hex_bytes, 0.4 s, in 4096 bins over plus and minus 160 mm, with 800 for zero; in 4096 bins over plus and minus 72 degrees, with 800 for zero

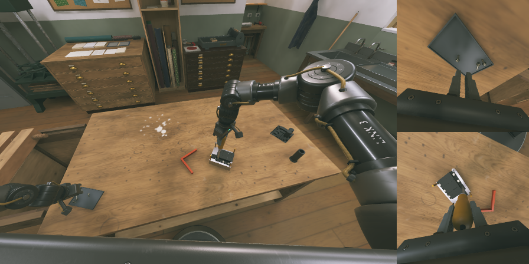R 123 550 426, -1 100 1, -69 0 -72, 34. L -634 738 224, -18 93 32, -89 -2 -45, 11. Base. Camera 800, 0 75 66, 100 0 0

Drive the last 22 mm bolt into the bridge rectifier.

800800800800800800FFF7719988637787F1669E69800800800
